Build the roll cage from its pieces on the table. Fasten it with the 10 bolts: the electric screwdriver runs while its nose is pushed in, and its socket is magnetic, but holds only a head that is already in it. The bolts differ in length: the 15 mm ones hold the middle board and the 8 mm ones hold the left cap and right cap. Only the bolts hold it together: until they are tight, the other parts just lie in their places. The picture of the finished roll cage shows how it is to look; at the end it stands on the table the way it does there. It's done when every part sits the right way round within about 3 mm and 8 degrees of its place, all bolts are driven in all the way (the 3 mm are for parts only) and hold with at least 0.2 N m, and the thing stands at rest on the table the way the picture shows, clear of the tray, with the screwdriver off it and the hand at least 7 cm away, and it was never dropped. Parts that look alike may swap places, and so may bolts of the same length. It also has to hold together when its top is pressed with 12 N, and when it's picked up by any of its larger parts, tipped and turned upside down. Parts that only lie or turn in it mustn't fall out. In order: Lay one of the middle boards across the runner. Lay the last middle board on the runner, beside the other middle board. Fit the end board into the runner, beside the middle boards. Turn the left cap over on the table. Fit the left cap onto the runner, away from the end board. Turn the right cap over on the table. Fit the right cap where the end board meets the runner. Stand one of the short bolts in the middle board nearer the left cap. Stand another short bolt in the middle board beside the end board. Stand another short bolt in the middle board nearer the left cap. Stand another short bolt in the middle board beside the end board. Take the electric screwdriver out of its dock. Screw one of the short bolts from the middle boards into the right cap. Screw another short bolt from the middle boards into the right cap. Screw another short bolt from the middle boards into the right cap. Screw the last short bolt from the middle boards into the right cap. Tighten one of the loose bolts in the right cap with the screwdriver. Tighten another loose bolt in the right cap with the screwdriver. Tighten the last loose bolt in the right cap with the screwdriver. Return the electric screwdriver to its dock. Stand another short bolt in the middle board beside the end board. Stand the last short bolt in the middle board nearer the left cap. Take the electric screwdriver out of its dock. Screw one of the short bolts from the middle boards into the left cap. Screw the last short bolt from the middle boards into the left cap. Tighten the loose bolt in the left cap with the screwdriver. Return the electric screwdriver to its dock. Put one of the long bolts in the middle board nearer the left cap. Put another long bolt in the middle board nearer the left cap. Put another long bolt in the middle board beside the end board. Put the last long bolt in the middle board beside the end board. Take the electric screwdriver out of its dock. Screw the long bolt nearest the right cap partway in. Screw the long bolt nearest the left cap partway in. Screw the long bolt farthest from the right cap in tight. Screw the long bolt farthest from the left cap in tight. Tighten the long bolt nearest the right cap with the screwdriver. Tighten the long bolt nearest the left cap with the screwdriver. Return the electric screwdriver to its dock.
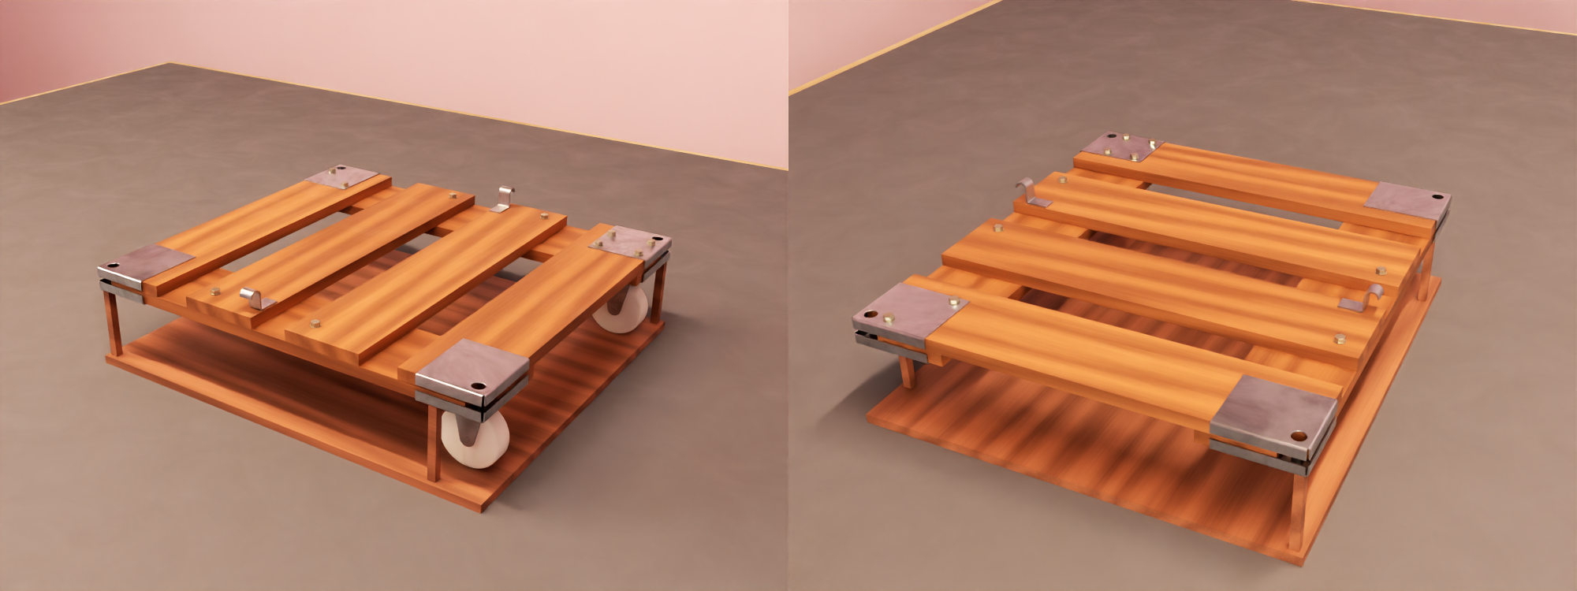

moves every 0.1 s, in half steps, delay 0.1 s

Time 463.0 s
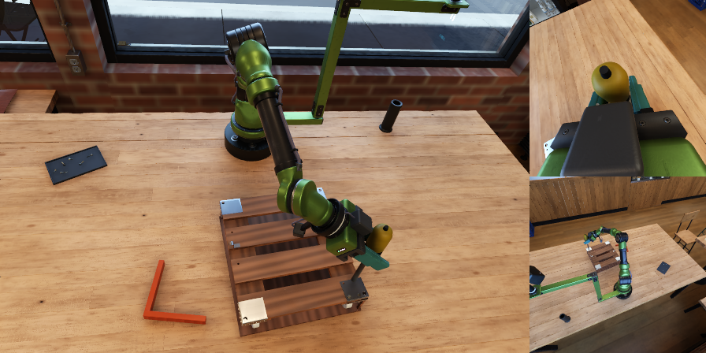C548 R568645334581558489486500401040e497583409

R500500500
hold
hold
hold
hold
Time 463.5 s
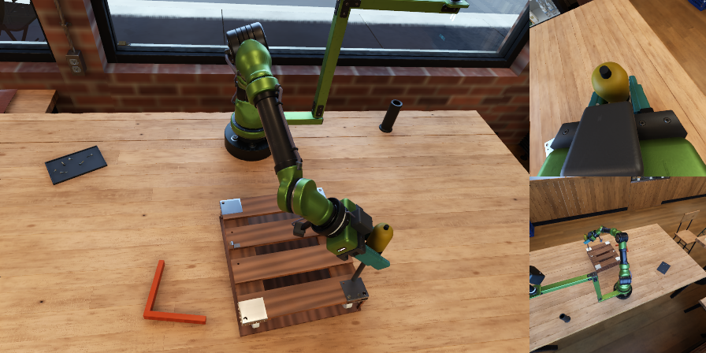C548 R568644334581558489486500401040e497583409

hold
hold
hold
hold
hold
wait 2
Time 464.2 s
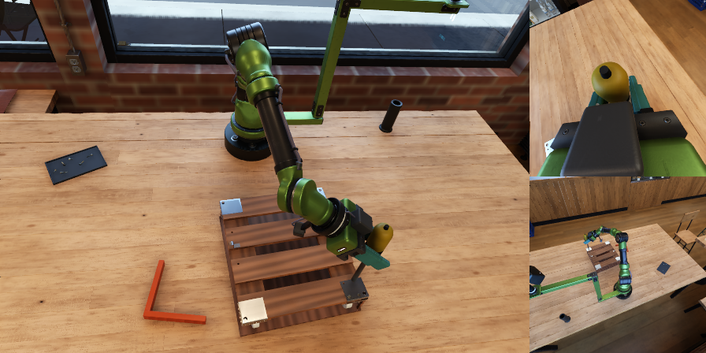C548 R568644334581558489486500401040e497583409

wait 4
R502502500
R502500500
R500496500
R500494500
R500492500
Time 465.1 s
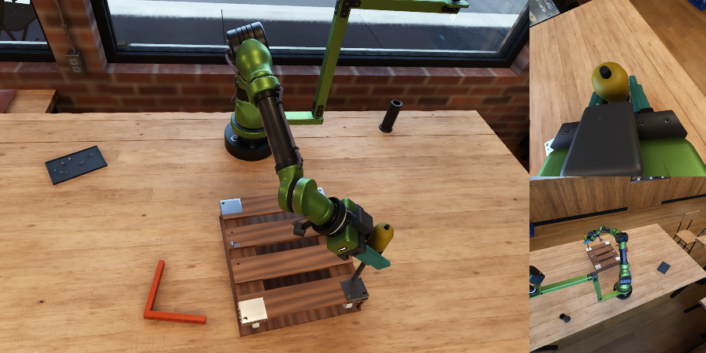C548 R568644334581558489486500401040e497583409

R502488500
R502486500
R500488500
R498490500
hold
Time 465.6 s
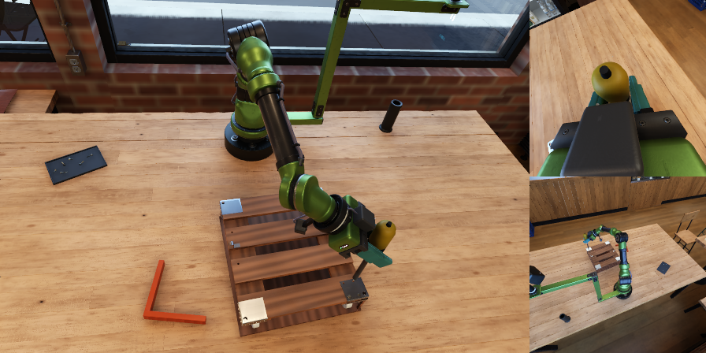C548 R568642334581558489486500401040e498582410

R500496500
hold
hold
hold
hold
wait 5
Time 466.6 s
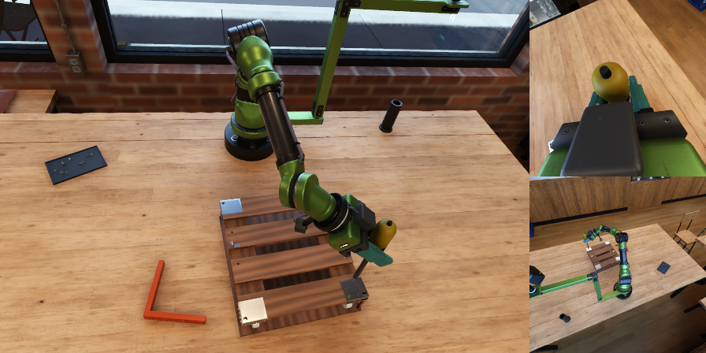C548 R568641334581558489486500401040e498582410

hold
hold
hold
hold
hold
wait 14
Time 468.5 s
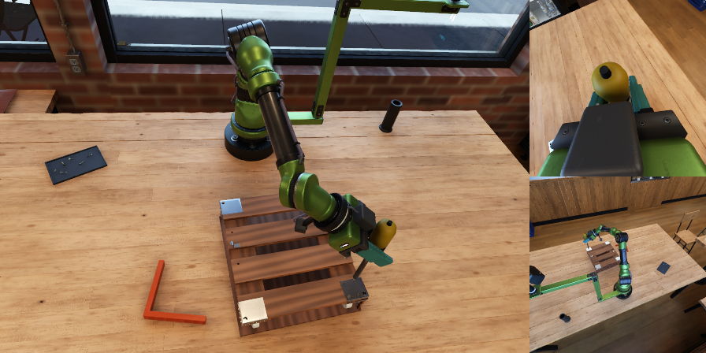C548 R568641334581558489486500401040e498582410

hold
hold
hold
hold
hold
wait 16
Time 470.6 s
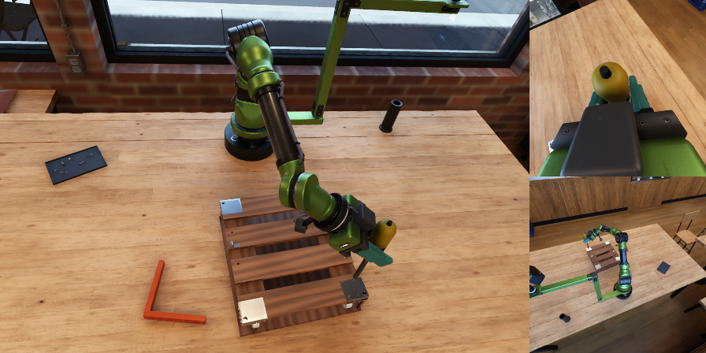C548 R568641334581558489486500401040e498582410

hold
hold
hold
hold
hold
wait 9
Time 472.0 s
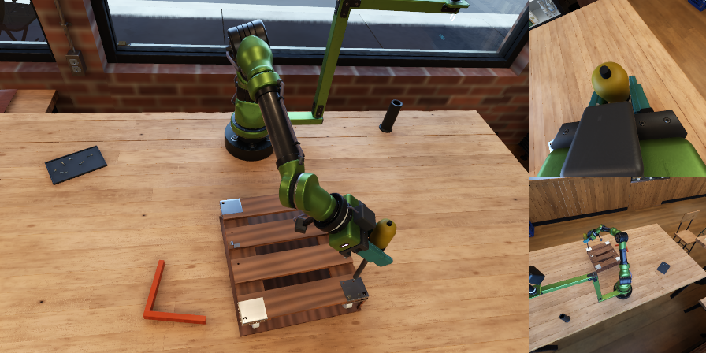C548 R568641334581558489486500401040e498582410

hold
hold
hold
hold
hold
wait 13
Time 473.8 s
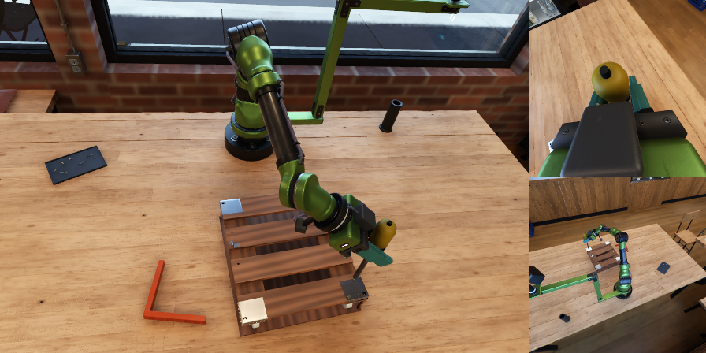C548 R568641334581558489486500401040e498582410

hold
hold
hold
hold
hold
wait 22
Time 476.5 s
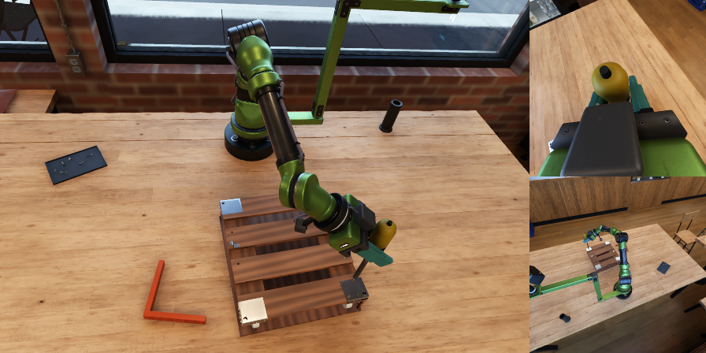C548 R568641334581558489486500401040e498582410

hold
hold
hold
hold
hold
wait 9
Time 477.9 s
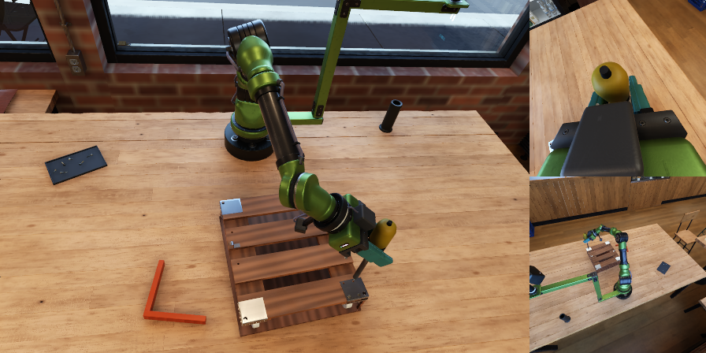C548 R568641334581558489486500401040e498582410

hold
hold
hold
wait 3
R500502500
R498506498
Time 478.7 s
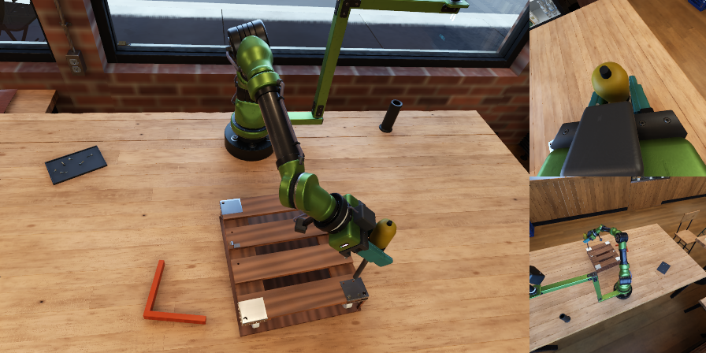C548 R568641334581558489486500401040e498582410

R498508498
R498506498
R500504500
R500504500
hold
